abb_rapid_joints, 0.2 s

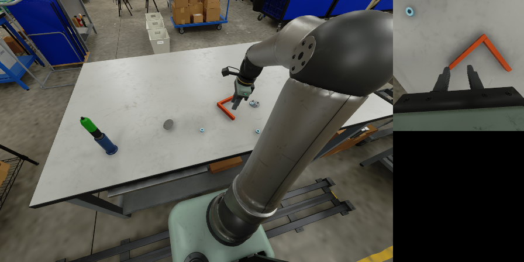R joints 50 14 28 109 2 59 -94, 453 -167 84, 6 12 -99, 94 -34 2, 36. Torso joints 305. Base. Camera 4 132 548, 58 -15 -80, -25 -97 0
MoveAbsJ [50.4,13.6,28.2,108.8,1.7,59.2,-94.2], vmax, fine, tool0;
g_MoveTo 35.7;
Set_torso [304.6];
Set_base [0.0,0.0,0.0];

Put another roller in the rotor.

MoveAbsJ [46.5,8.5,28.9,114.7,2.1,57.0,-84.0], vmax, fine, tool0;
